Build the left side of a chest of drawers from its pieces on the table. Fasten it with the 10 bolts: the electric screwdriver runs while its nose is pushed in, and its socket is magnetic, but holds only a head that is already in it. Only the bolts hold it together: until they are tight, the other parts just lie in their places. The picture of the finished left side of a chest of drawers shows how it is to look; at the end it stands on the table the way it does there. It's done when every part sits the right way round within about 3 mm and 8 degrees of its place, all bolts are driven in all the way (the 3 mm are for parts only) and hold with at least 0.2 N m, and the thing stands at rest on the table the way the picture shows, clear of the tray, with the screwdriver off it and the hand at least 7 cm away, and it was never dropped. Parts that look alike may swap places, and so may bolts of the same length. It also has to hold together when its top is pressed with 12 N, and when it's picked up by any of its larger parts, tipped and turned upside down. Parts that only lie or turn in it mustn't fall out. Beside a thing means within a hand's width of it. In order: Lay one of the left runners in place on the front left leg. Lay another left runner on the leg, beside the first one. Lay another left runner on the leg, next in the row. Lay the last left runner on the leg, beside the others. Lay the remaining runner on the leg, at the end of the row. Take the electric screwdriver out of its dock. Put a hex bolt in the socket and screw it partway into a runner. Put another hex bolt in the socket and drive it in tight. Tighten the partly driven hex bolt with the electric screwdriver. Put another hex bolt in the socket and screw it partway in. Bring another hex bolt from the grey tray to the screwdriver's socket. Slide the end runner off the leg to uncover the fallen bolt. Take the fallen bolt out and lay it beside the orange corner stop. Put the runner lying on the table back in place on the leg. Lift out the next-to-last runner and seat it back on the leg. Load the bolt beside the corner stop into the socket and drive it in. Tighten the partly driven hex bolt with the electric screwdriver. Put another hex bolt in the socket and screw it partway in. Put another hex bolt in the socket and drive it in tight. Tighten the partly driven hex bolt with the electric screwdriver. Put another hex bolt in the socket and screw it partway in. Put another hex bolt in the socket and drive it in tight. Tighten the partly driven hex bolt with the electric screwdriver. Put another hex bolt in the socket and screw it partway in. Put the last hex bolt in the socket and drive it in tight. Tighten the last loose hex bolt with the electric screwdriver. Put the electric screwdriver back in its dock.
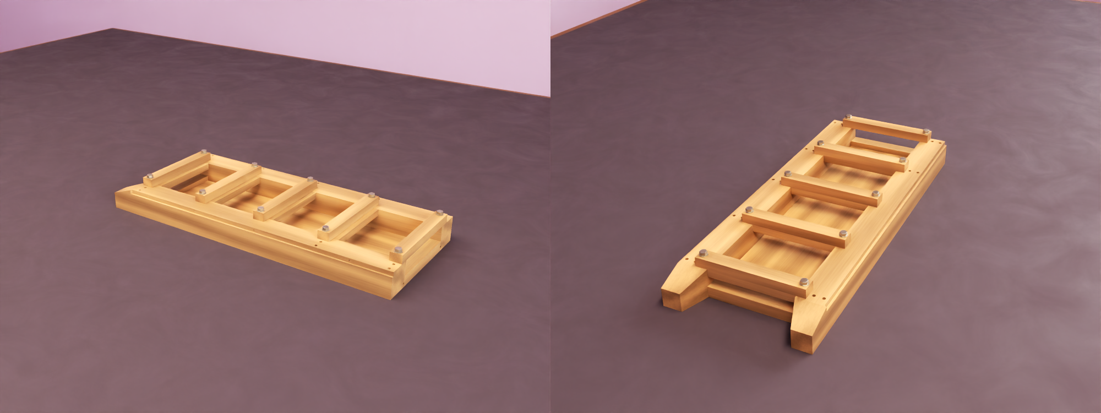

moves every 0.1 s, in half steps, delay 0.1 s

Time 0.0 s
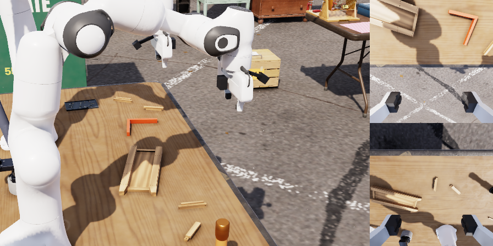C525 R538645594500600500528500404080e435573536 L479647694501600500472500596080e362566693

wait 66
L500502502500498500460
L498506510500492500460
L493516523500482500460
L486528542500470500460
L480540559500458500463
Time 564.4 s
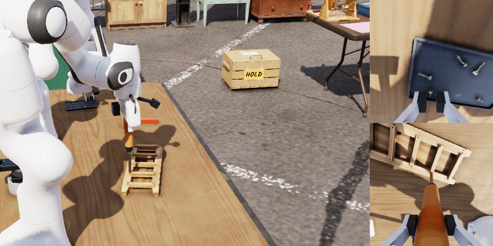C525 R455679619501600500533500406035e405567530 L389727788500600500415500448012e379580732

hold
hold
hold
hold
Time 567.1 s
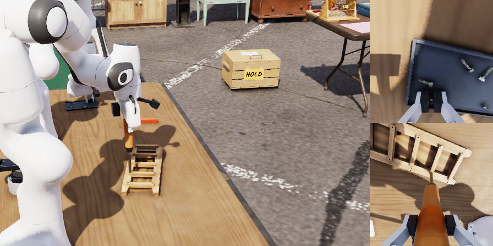C525 R455680619501600500533500406035e405567531 L389730788500600499415500448006e380582735

hold
L500496500
L500492500
R500508498 L498488498
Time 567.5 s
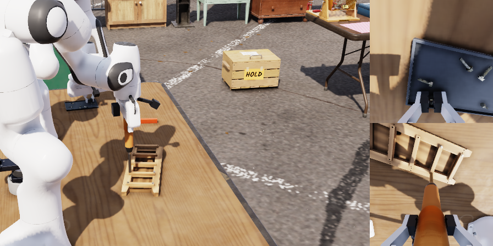C525 R455680619501600500533500406035e405567531 L389729788500600500415500448006e380582734

L493490493
R498510498 L485494483
L481500474
L484506479
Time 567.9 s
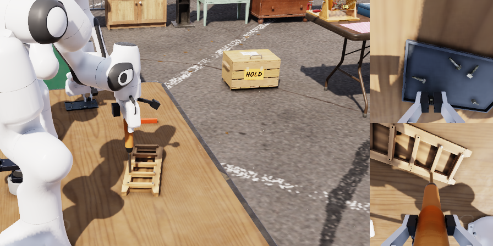C525 R455680618501600500533500406035e405567531 L387728784500600500414500448006e378580732

L490512488
L497512495
L498508500
hold
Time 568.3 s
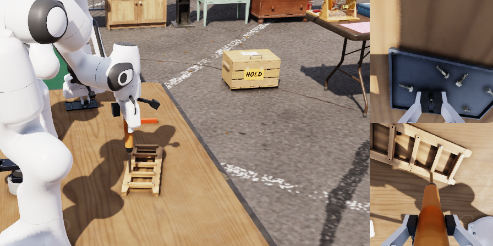C525 R455680618501600500533500406035e405567530 L386730783500600499415500448006e378581734

hold
hold
L500500500500500500514
L500500500500500500506
hold
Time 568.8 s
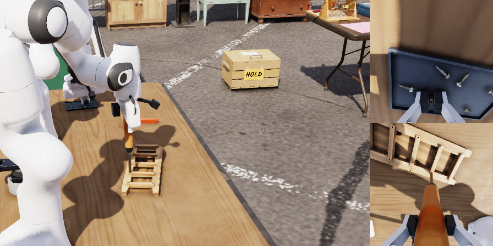C525 R455680618501600500533500406035e405567531 L385730783500600499415500448019e378581734

hold
hold
L500496500
L500492500
L500486500
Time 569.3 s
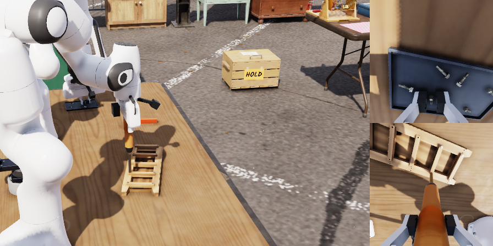C525 R455680618501600500533500406035e405567531 L385729783500600499415500448012e378580733

L500486500500500500503
L497488507
L491494515
L488496520500500500495
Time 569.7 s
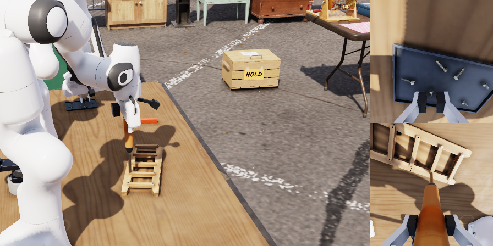C525 R455680619501600500533500406035e405567531 L385727784500600499415500448015e377579732

L488500520
L494500511
hold
hold
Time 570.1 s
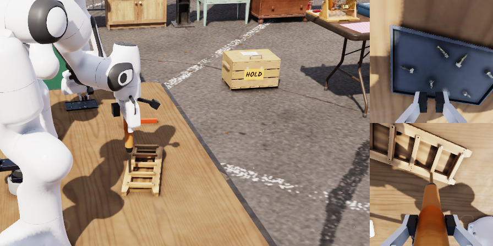C525 R455680618501600500533500406035e405567530 L383726787500600499415500448010e377579732

hold
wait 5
Le520502494
hold
hold
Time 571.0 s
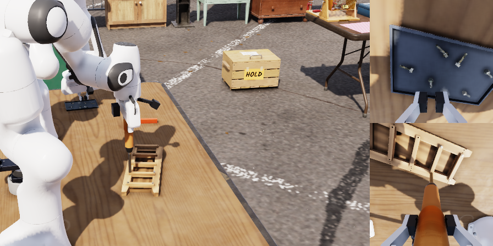C525 R455680618501600500533500406035e405567531 L383726787500600499414500448010e379579732

hold
L500500500
hold
L500500500
hold
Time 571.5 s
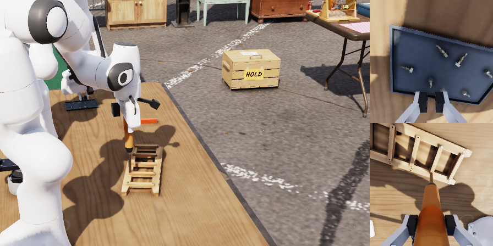C525 R455680618501600500533500406035e405567530 L383726787500600499415500448010e379579732

R508502500501500504500
R518494499500500510500
R537496499500500520500
R551504498501500529500
R564506498501502535500
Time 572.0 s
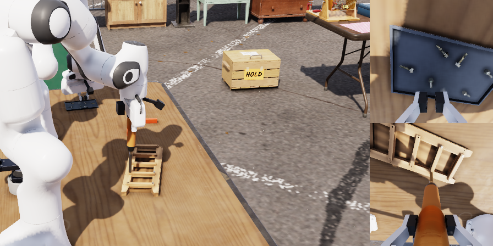C525 R460679618488599500533504406035e412567534 L383726787500600500415500448010e379579732

R563510500501502535500
R559516499501502535500
R553520500502502533500
R535512501502502521500
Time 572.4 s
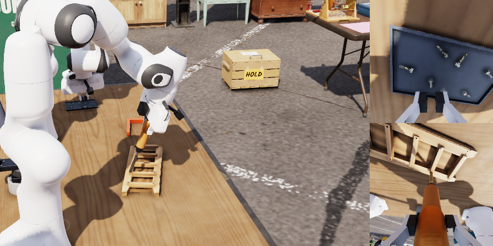C525 R473682618460592499531513406035e427572543 L383726787500600500415500448010e379579732

R512500502502502509500
R502488502
R504486499
R506480499499500494500
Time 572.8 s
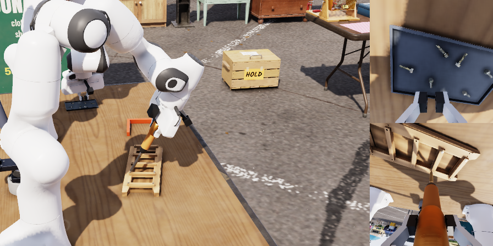C525 R476682618455589501529516406035e429573544 L383726787500600499415500448010e379579732

R506474499499500485500
R504468499499500473500
R500468498499500463500
R498474500500498457500
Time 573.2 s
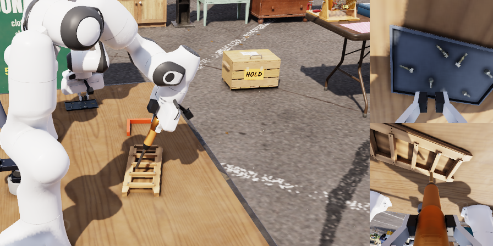C525 R477677618468595500530511405035e421570539 L383726787500600499415500448010e379579732

R496484501500498457500
R494496499501500465500
R494502501501500474500
R496506499501500484500
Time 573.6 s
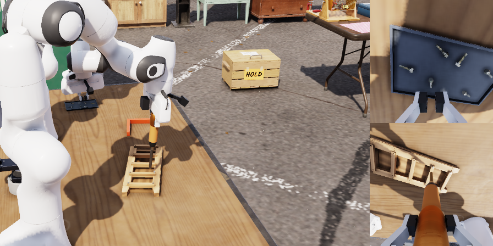C525 R476674618496600501532502405035e413568534 L383726787500600499415500448010e379579732

R498504500
R500502498
hold
hold
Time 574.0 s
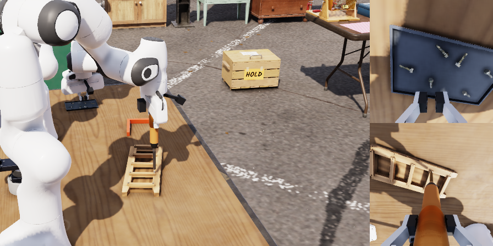C525 R476675618500600501533501405035e413568534 L383726787500600499415500448010e379579732

hold
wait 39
R500504500 L500506502500496500500
R500508500 L500512502500494500500
R500510500 L500514500500494500500
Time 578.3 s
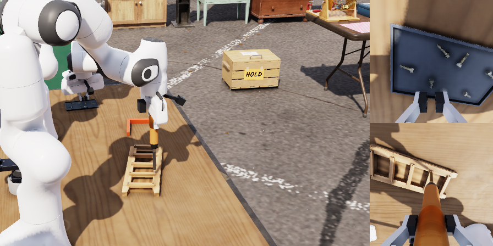C525 R476677618500600501533501405035e413568534 L383728787500600499416500446010e380580733

R502508500 L500510500
R500508500 L500508500
R500510500 L500508500
R500508500 L500506500
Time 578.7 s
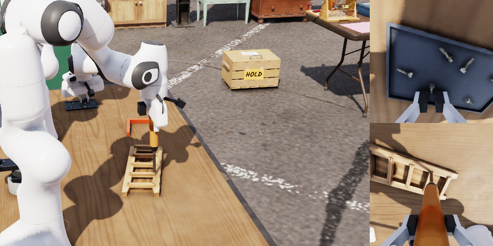C525 R476678618500600501532501405035e414568535 L383730787500600500417500445010e380582735

R502512500 L500504500
R500510500
L500502500
hold
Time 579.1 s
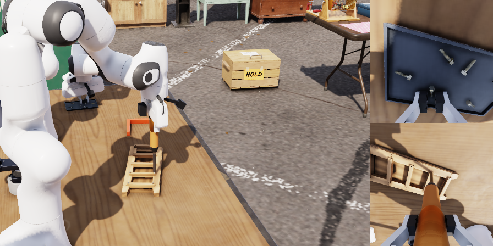C525 R476679618500600500532500405035e415568536 L383730787500600500417500445010e380582735

L500502500
R498506498
L500502500
R500508498
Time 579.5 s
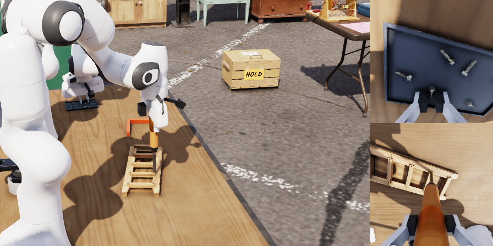C525 R476679618500600501533501405035e415568535 L383730787500600500417500445010e380582736

R500510500
R500510500
hold
hold
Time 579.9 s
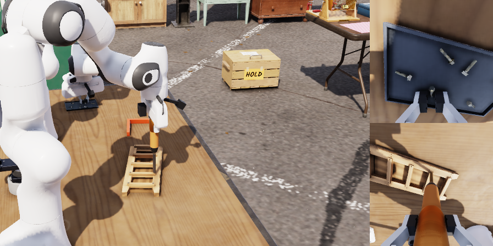C525 R476679618500600501533501405035e415568536 L383730787500600500417500445010e380582736

hold
R498510500
hold
hold
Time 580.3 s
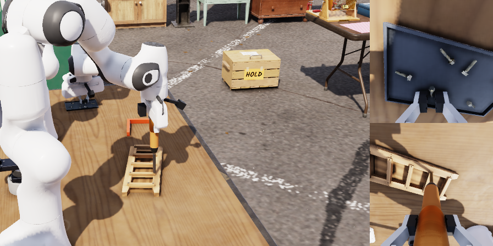C525 R476679618500600500532500405035e415568536 L383730787500600500417500445010e380582736

hold
hold
hold
hold
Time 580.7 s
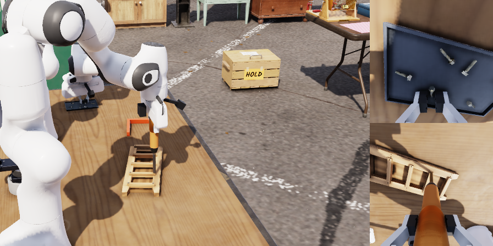C525 R476679618500600500532500405035e415568536 L383730787500600500417500445010e380582736

hold
hold
hold
R500510500
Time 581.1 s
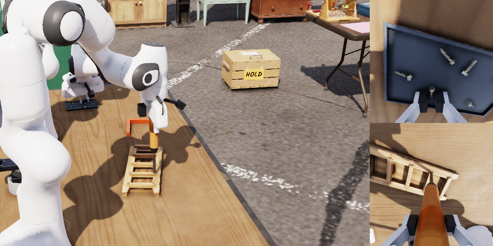C525 R476679618500600500532500405035e415568536 L383730787500600500417500445010e380582736

hold
hold
hold
hold
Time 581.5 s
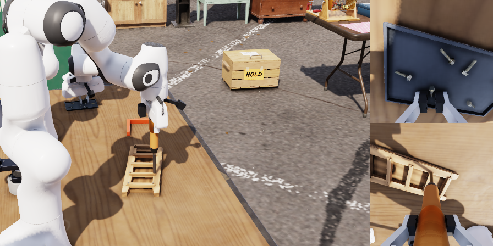C525 R476680618500600500532500405035e415568536 L383730787500600500417500445010e380582736

hold
hold
hold
hold
